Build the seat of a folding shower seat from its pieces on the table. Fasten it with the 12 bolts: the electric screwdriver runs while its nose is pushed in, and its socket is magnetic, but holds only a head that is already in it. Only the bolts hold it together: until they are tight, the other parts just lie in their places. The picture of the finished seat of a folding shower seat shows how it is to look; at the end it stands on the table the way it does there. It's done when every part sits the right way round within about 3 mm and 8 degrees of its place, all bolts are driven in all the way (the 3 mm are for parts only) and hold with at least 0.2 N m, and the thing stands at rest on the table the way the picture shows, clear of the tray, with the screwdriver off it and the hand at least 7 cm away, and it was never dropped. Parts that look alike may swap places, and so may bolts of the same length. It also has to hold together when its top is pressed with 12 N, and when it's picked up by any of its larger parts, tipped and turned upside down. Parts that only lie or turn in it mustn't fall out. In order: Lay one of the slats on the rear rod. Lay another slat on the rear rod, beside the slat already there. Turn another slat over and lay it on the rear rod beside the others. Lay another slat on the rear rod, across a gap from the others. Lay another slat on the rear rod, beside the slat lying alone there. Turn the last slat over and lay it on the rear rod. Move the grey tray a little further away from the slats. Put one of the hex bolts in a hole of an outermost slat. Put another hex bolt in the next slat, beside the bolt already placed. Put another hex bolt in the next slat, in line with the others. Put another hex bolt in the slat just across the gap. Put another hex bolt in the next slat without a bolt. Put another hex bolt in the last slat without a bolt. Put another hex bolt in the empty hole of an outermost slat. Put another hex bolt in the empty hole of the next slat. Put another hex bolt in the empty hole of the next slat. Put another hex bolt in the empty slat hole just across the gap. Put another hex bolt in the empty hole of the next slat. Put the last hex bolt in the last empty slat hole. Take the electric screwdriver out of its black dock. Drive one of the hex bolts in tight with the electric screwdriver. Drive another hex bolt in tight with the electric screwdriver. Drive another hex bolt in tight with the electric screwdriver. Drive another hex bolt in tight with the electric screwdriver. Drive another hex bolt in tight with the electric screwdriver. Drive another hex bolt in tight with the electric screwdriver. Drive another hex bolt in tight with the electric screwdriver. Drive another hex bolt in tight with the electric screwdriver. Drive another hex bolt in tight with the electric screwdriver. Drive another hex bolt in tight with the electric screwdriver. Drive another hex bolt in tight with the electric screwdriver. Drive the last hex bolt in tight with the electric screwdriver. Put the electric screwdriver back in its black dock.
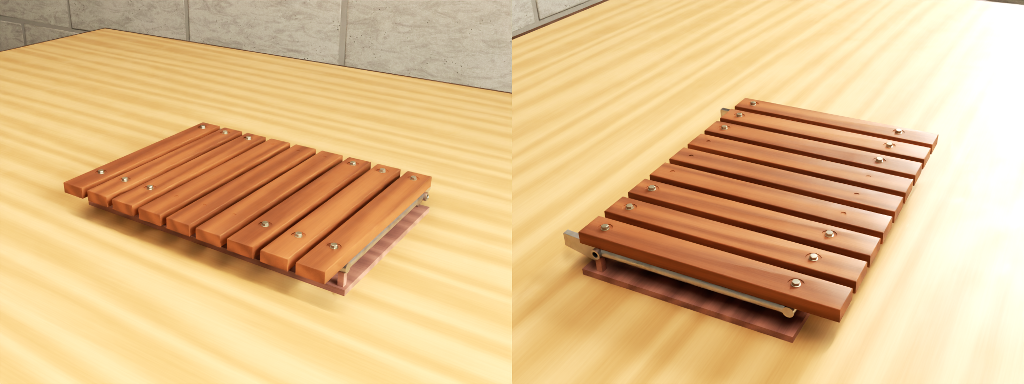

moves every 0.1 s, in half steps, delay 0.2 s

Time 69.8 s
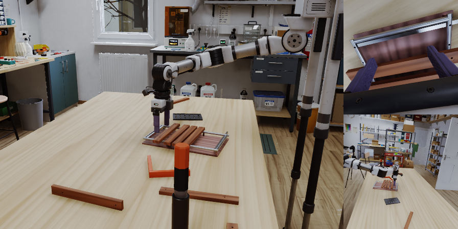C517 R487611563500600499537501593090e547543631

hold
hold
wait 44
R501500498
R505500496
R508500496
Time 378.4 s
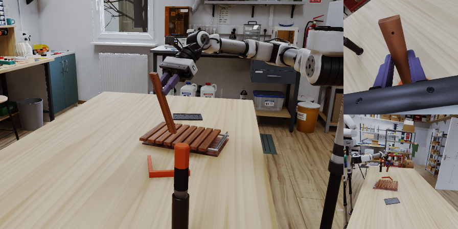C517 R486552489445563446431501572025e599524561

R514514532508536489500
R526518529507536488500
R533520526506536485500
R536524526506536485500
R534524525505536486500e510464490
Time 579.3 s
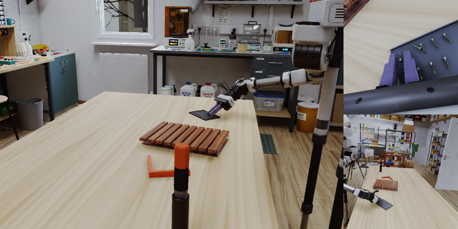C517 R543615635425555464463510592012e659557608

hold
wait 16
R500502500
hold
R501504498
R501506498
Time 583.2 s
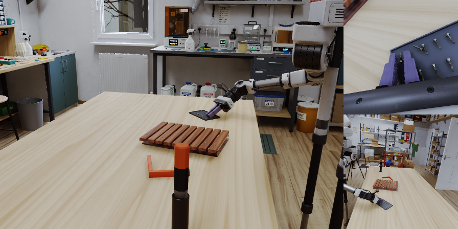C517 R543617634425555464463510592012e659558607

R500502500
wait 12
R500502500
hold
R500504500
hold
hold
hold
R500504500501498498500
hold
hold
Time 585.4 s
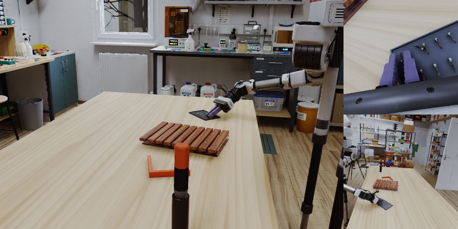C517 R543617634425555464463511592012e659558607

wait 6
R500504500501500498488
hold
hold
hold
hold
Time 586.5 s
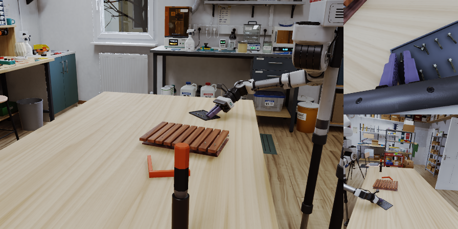C517 R543617634425555463463510592012e659558608

R500504503500502500500
hold
hold
hold
hold
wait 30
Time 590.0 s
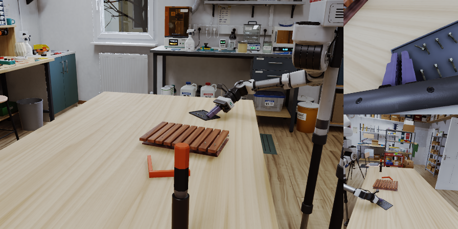C517 R543617633425555463463511592005e659558607

hold
hold
hold
hold
R500504503501500498514
R500504503501500498506
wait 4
R499504502
R499500502
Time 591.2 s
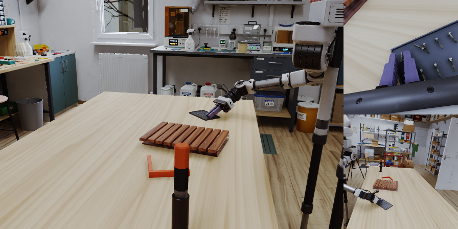C517 R543617634425555463463511592012e659558607

R499494502
R496484502
R496474502
R496468505
R497468508
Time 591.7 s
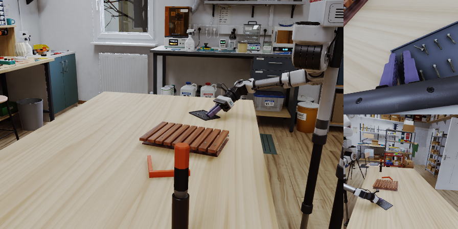C517 R543615634425556464463511592011e659556608

R498474506
R498482503
R499490502
hold
hold
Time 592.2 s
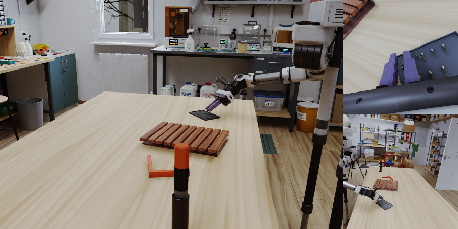C517 R542608635425556464463511592011e660553609

hold
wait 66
R502498507501498498500
R507498515504496495500
R510496527507494490500
R512494538511490488500
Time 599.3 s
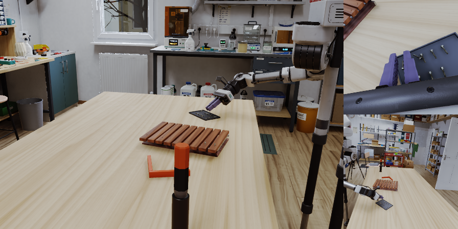C517 R542608636426557463462510592011e659551610

R513490549515488486500
R517490555516488485500
R518490553516488485500
R516490546518488486500
R511492535514490491500
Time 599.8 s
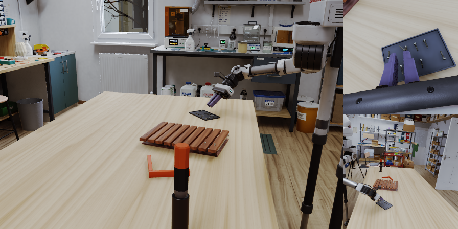C517 R546606648437569464454505589011e652542616

R508494523509492494500
R503496512505496496500
hold
R500500500
hold
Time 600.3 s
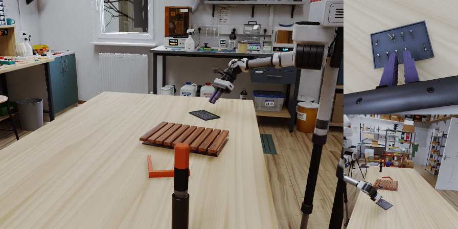C517 R549604655445577467448500586011e648538617

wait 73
R499502502
R497506508499500504500
R491512516499500512500
R483520530497500520500
R477526538496500526500
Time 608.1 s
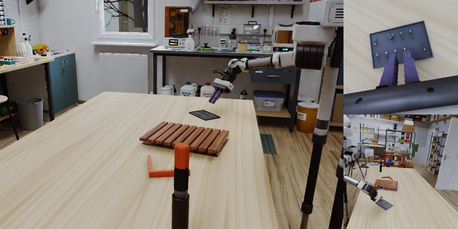C517 R548605656443575467448499586011e647541617

R476528539494502528500
R477526535496502526500
R484520525496502519500
R491512516497502510500
R495504506499500504500
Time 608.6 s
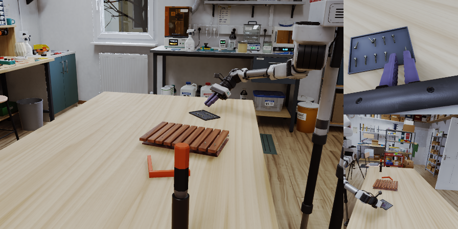C517 R542612666426558464450490586011e637556616

R499502502500500503500
hold
hold
hold
hold
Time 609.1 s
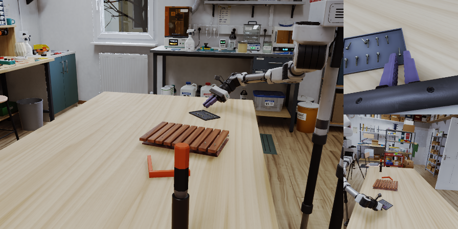C517 R542613667425555464451489586011e636557616

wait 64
R495504496
R490508493
R482512487500502500500
R478514486
R481512489500502500500
R487508491
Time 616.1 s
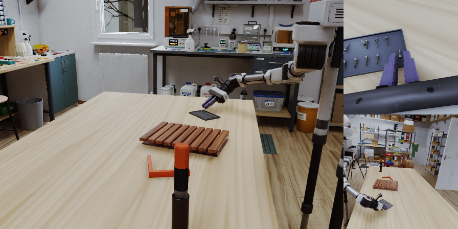C517 R538615665424555465452489587011e636559616

R494504495500502500500
hold
hold
hold
hold
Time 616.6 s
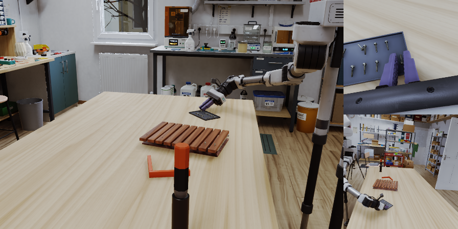C517 R536616663424555466453489587011e636559615

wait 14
R501502498
R501504498
R501506498
R500506500
hold
hold
hold
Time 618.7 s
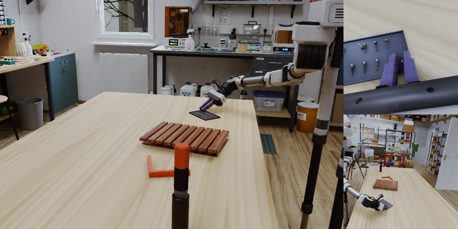C517 R537617663424555466453489587011e636560615

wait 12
R499502502
hold
hold
hold
hold
R502502501
hold
hold
hold
hold
hold
hold
hold
hold
R500502500500500497488
hold
R502502501500500500500
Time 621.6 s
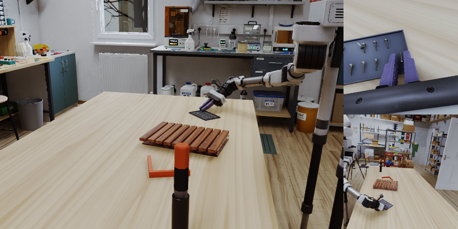C517 R537617663424555465452490587011e635560615

R500504500
hold
hold
hold
hold
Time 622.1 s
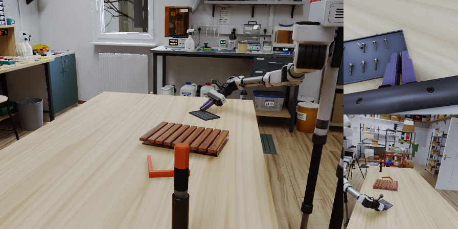C517 R537617664424555466453489587006e635560615

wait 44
R500502497
R500494497
R499482494501500498500
R497464488502500497500
R494448474505498494500e534458508
R493438458508498489500
R491434441511498485500
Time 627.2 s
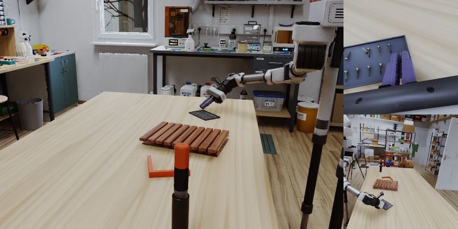C517 R536608659427559467452489587006e640555616

R490436426510496483500
R490446416513496479500
R491460407515496476500
R492474400517496477500
R490488399517496477500e482394504
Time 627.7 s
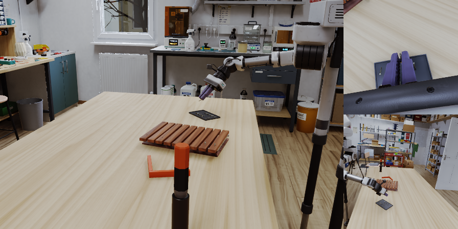C517 R533595640438574473448488584006e649533618

R489500400516496475500
R486508401517496473500
R484512399519496474500
R486512398517496473500e412426498
R486508393517498473500e418470504
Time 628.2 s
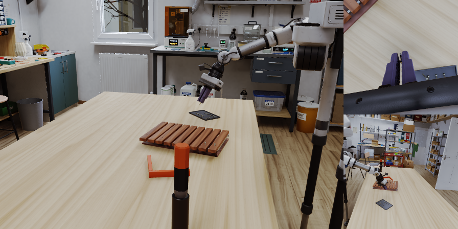C517 R530595613458590485442487580006e636504618

R487506392519498474500e421506509
R489506393519498474500e405506505
R492508392519498474500e393512501
R492506392519498474500e378510490
R489510393519498474500
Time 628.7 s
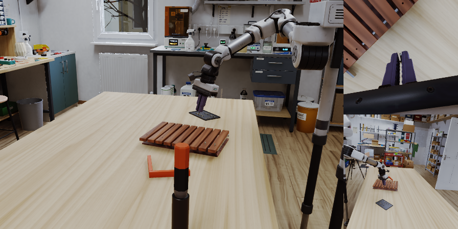C517 R527597584482598500437488576006e612501619

R487510396519500474500
R486510398519500474500
R484508399519498474500
R488506402519498474500
R489506403518498476500
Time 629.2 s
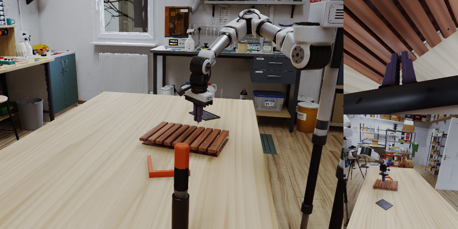C517 R523600553509598520433491573006e573502607

R489506403518498476500
R488506407517498477500
R488508422514500481500
R491514444511500488500
R496518468505500494500
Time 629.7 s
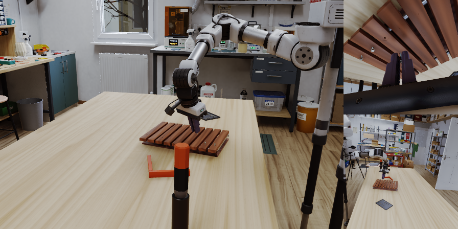C517 R520602531527590533431494572006e545508582

R498516486502500497500
R500512497
R500508500
hold
hold
